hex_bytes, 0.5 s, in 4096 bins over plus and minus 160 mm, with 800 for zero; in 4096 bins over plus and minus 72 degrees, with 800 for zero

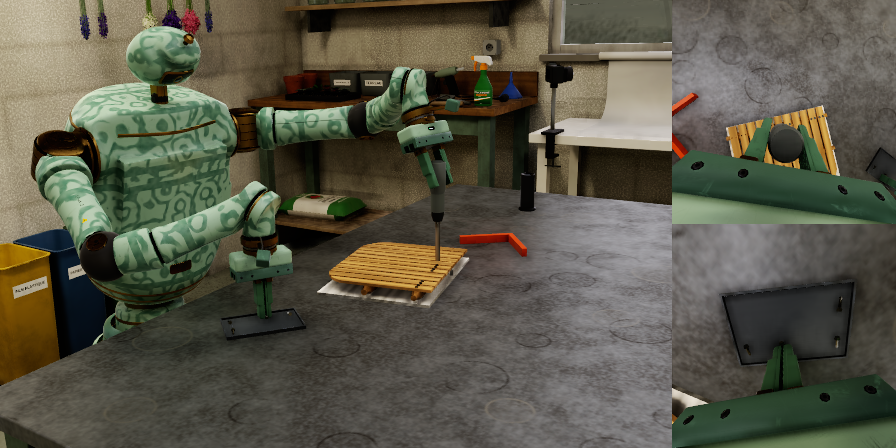R -160 539 1351, 0 100 0, -92 0 -40, 2. L 202 334 1526, 28 91 -32, -75 0 -66, 34. Base. Camera 1314, -1 26 96, 100 4 0

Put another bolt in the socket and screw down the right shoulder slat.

7F67E364181B7EF853FFF8919446297E87FB82DC80800800800
